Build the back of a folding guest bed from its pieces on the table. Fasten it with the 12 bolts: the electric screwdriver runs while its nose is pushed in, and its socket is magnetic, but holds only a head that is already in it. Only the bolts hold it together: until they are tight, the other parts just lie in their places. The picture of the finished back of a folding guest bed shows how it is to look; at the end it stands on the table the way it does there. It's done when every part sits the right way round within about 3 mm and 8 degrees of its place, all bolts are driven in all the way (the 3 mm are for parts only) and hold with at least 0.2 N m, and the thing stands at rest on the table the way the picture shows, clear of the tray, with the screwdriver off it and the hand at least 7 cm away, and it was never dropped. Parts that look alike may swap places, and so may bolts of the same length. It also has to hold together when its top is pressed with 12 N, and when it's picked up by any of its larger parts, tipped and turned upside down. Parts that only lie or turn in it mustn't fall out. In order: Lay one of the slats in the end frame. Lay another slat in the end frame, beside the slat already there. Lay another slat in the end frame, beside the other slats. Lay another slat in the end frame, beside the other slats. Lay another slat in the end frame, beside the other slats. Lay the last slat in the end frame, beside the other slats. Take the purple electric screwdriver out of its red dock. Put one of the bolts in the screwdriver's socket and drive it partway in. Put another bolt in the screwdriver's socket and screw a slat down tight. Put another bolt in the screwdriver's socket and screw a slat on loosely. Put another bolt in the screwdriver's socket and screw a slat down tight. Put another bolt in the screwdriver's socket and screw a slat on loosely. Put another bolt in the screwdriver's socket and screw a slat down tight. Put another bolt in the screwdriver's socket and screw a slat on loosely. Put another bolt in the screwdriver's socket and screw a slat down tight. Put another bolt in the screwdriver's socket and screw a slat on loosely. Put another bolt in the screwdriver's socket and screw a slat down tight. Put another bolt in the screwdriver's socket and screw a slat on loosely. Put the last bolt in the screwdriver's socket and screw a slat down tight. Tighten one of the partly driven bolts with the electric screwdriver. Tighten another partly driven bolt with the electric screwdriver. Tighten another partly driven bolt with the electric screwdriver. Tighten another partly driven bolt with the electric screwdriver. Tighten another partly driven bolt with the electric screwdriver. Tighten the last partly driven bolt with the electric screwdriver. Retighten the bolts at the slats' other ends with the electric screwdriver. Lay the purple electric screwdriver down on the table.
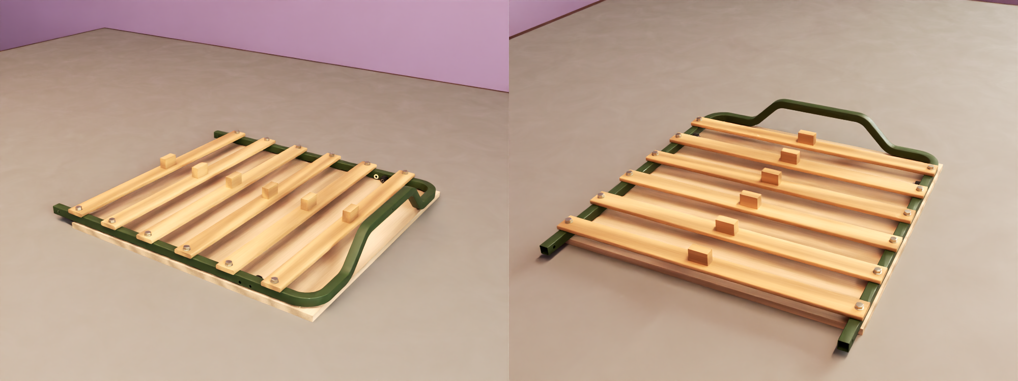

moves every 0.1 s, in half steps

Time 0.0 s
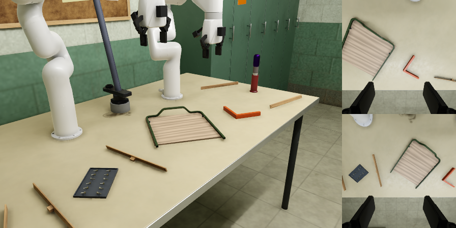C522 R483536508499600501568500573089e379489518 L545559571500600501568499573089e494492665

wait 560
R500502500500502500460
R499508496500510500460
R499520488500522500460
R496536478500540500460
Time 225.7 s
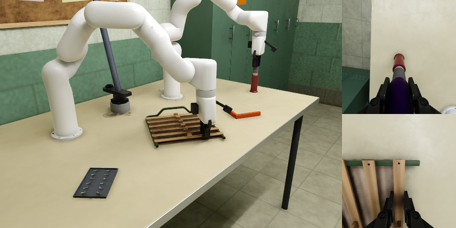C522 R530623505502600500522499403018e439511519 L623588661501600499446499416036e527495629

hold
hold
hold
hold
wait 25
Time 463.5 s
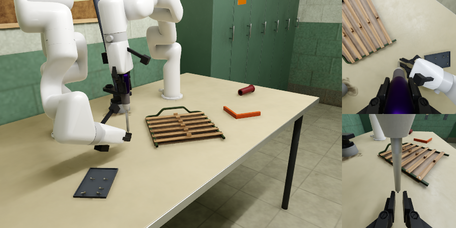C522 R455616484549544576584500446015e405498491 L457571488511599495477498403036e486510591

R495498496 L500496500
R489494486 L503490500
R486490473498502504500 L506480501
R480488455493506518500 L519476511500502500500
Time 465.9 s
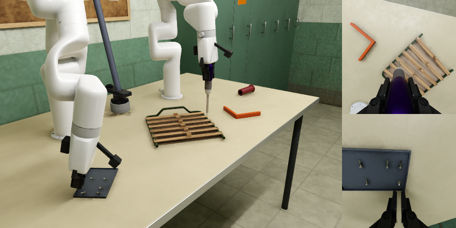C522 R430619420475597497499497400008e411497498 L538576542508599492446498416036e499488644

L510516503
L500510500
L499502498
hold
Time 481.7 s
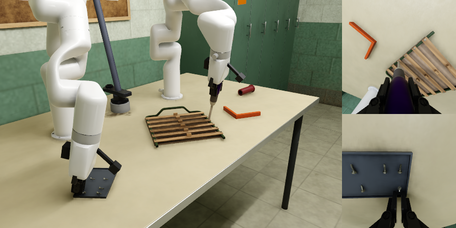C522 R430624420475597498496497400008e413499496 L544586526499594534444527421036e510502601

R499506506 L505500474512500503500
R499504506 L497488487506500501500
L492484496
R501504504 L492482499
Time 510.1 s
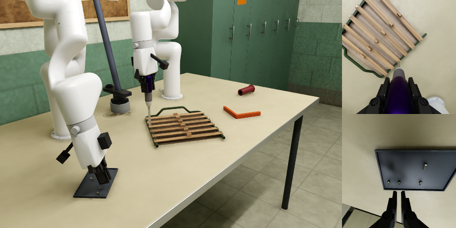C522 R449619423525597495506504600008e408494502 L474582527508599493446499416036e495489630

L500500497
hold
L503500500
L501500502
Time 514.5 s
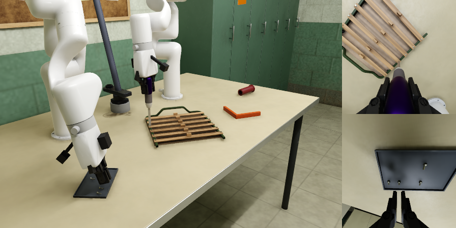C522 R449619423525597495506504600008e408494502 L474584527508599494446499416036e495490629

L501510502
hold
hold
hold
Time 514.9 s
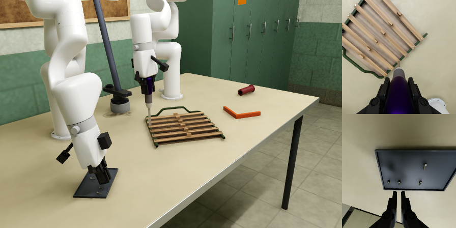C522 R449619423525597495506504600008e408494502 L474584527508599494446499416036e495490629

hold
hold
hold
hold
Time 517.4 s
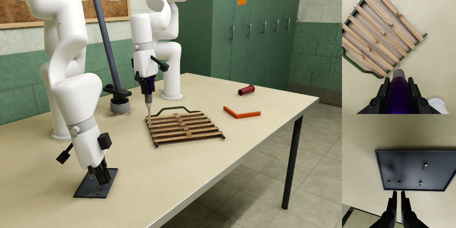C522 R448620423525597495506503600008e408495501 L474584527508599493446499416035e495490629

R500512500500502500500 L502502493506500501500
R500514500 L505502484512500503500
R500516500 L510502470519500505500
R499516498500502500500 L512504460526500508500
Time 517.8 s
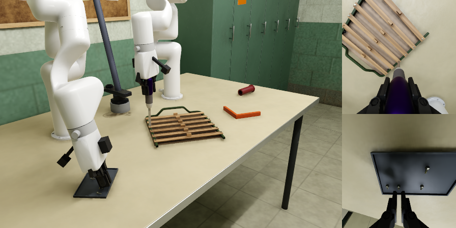C522 R448622423525597495507503600008e410496500 L475584524506600502446505416035e494491622

R499512498 L514508449533500507500
R500510500 L514512443536500507500
L517514447533500507500e490572386
R500506500500500500492 L516514452529500508500
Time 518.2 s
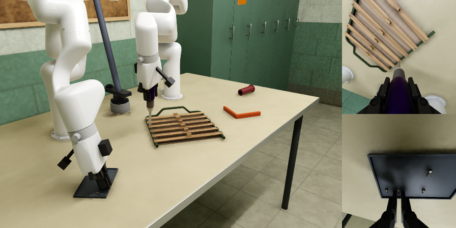C522 R448624423525597495508504600008e411496499 L478586512499595532445526421035e492504598

L512508463522500506500
L504498476512500503500
L497488487504500499500
L492484493
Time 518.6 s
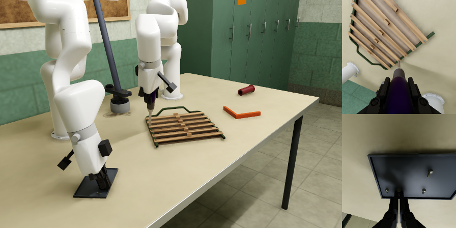C522 R448625423525597494508504600002e411497499 L478586508497592540444532423035e492515586

L493486498
L493486498
hold
hold
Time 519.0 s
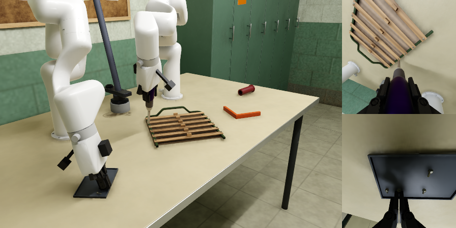C522 R448625423525597494508504600002e411497499 L477584507497592540444532423035e491515585

L500498500
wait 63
R500494500 L498492497
R500486500 L494484495497500500500
R501476502500494500500 L483470485489498496500
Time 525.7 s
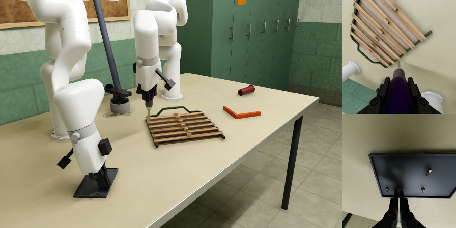C522 R448623423525597494508504600002e410496500 L477583507497592539445531423035e491515585

R499470506500486500500 L472460476482496493500
R500470513499472498500 L456446463475496491500
R500478523499454498500 L449442454469494489500
R503490533498438494500 L442440449464492490500
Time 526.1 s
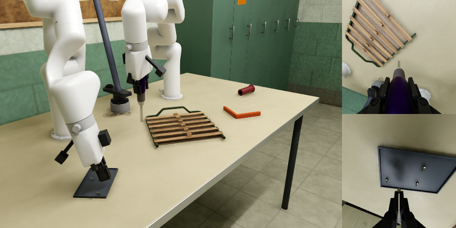C522 R449618426526596499488504599002e405494502 L469573500502597523449521417035e487513588

R504492538495426491500 L443440446464492490500
R505498542496422488500 L452452454468492492500
R506498541495420486500 L461470462475494494500
R503500540494422482500 L476492473482496496500
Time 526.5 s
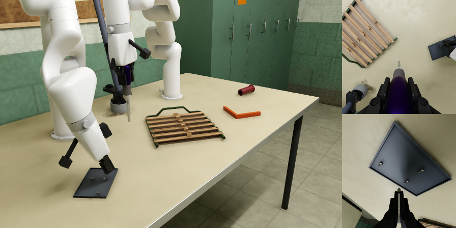C522 R450617434531595510443510581002e402493503 L459564491507600502454505411035e482511591

R503500540494422479500 L489510483490498497500
R503500540492422476500 L499518493496498498500
R503498540490422475500 L500514497
R503498540491424472500 L498508501
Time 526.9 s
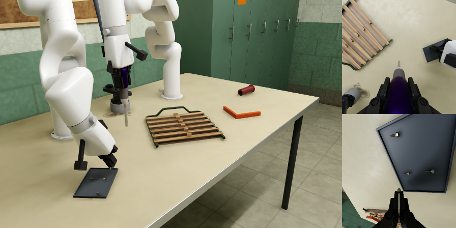C522 R451617444536590525409528530002e401492502 L456566488508600496456500410035e482511592

R505498542490424467500
R505498542490426465500
R503498543489428463500
R503498543487428460500
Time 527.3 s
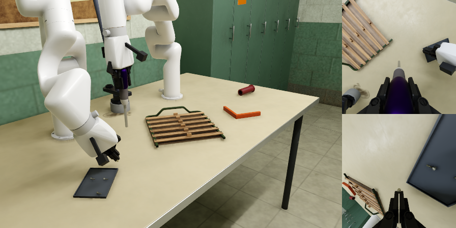C522 R452616453540583538417551477002e400493501 L456566488508600496456500410035e482510592

R503500540485432458500
R505500542486434455500
R503498543486436453500
R503496543484436449500
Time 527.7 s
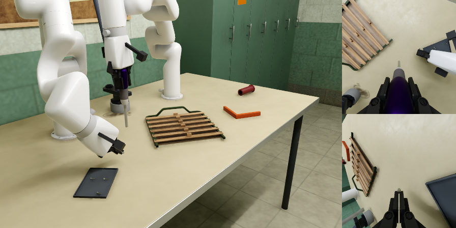C522 R452616462544575550458566438002e401493500 L456566488508600496456500410035e482510592

R502496542484438449500
R503498540484440447500
R503498540483442442500
R503498540482446441500
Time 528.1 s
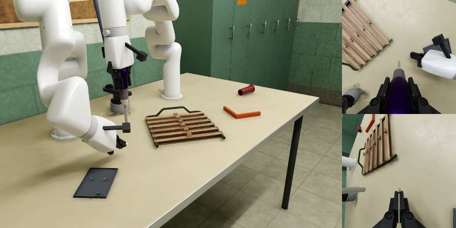C522 R453615471547564561516562423002e401494497 L456566488508600496456500410035e482510592

R505498539481448439500
R503498540482450438500
R501498540482452438500
R504496538483458439500
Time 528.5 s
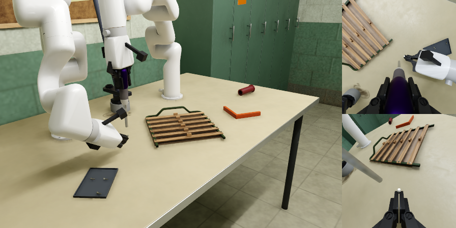C522 R453615479549552570565532431002e402496494 L456566488508600496456500410035e482510592

R504498535484464444500
R503500523488474459500
R501500514492484473500
R499500506496492485500
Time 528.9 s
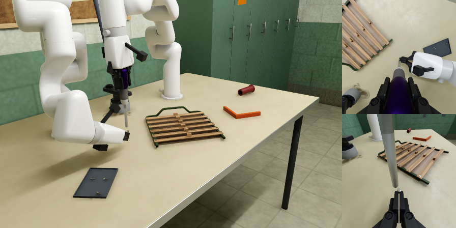C522 R454615484549544575583504444002e403497491 L456566488508600496456500410035e482510592

hold
hold
R502500499
hold
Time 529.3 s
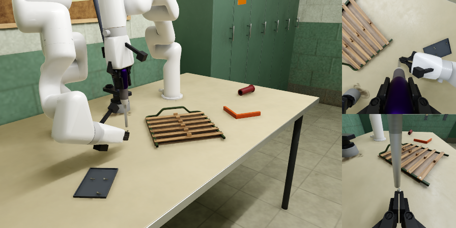C522 R454615485549543576584500445002e403497491 L456566488508600496456500410035e482510592

hold
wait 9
L502502499500502500500
L504506499500504500500
L506512501500504500500
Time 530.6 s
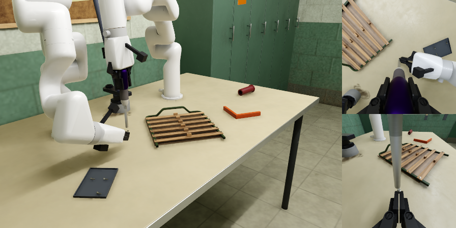C522 R454615485549543576584500445002e404497491 L457567488508600496454500411035e482510592

L503512500498504501500
R500498500 L500510500
L500506500500502500500
L500502500
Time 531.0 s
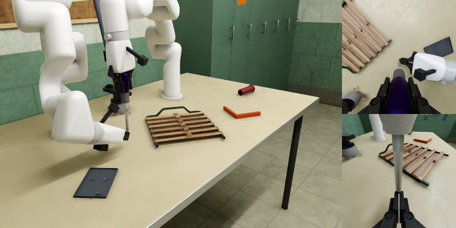C522 R454615485549543575584500445002e403497491 L457570488508600495453499412035e482510593

L500504500
R500500500
hold
hold
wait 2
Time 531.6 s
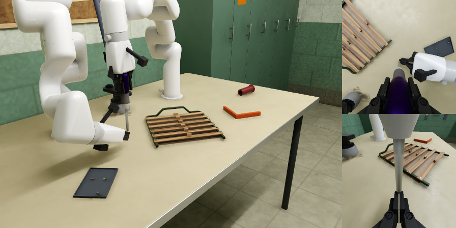C522 R454615485549543575584500445002e403497491 L457570488508600495452500412035e482510593

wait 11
R500500500500500500514
R500500500500500500509
hold
hold
hold
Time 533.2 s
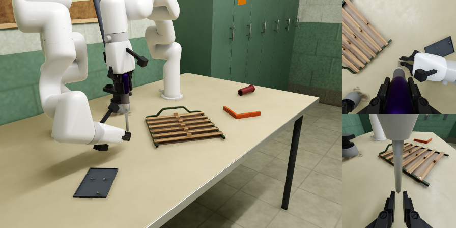C522 R454615485549543575584500445015e403497491 L457571488508600495452500412035e482510593

hold
hold
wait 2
R498500497
R495496494 L500496500
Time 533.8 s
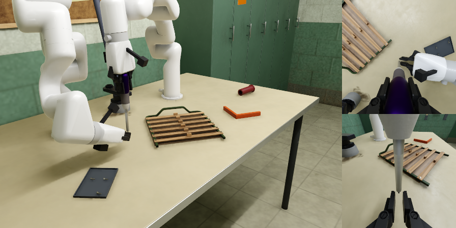C522 R454615485549543576584500446015e403497491 L457571488508600495452500412035e482510593

R491492482500502503500 L500490500
R486488473501504507500 L503482500
R486488463505512519500 L512478509
R488488461510520533493 L526478520
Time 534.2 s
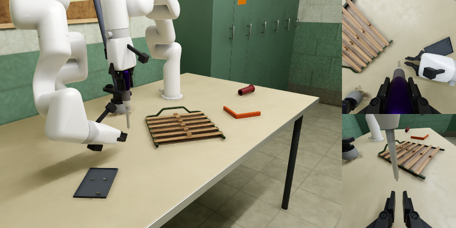C522 R451613478550546574580509441015e402497491 L459567489508600495452500412035e483509593

R491494459515530549500 L547484537
R494500459518540559500 L564492554500502500500
R498504461519544561500 L575500564
R499504460519548564500 L577504570500502500500
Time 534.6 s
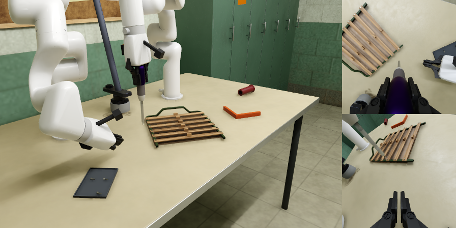C522 R450612470548557567548547426006e401495494 L472566500508600495451499413035e489499605

R498504458518552562500 L577506570500502500500
R497502457517556561500 L579506573
R497502460519556557500 L577506570503502500500
R498504458517558555500 L577506567
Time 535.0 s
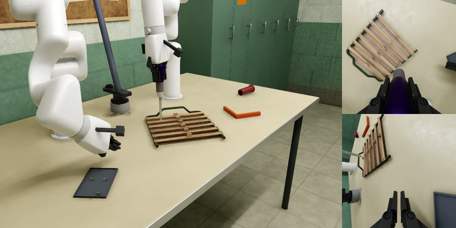C522 R449613462546568557491567427006e400494497 L489568515508600495450500413035e495491621

R498502458516560553500 L579508566500502500500
R497500460516564551500 L577506567500502500500
R498500461515566549500 L578506568500502500500
R498504461516568546500 L580508570502502499500
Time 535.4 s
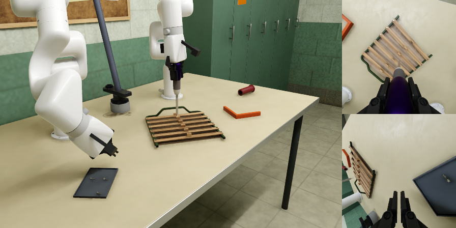C522 R449613453543578545437562452006e400493499 L506570529508600494449499414035e499489635

R499502460514568545500 L580506567500502500500
R495502458513570543500 L577504567
R499502460512572539500 L577502567500502500500e515504559
R497504460513574536500 L576502568
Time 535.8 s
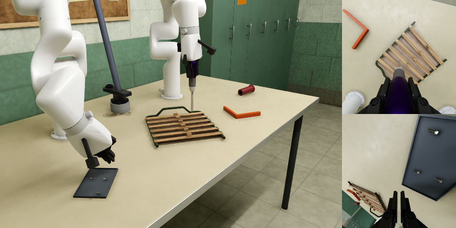C522 R449614445539585535410544493006e400493500 L521571541508600494447499415035e502489648

R498502458510576533500 L573508565503502500500
R499502460509576531500 L564514557
R498502461509578528500 L547520542502502499500
R497500460508580524500 L532522525
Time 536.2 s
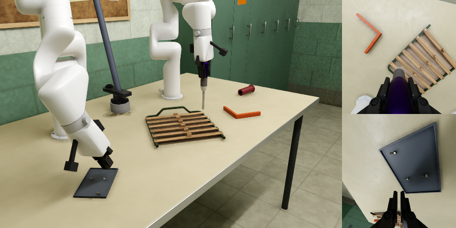C522 R448614435534592520417519553006e401493501 L535575553508600495446500416035e503490656

R497500460509582521500 L516520511
R499500460508580519500e515502506 L508516504500500500500
R497502460505580516500 L500508500
R498502458504582512500 L502502499
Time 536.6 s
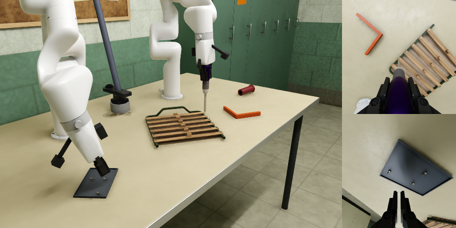C522 R448614427530595507453508588006e403493502 L537578554508600495446500416035e503490656

R497504460505580509500
R500506464503574508500
R501512469501562504500
R502518476501546502500
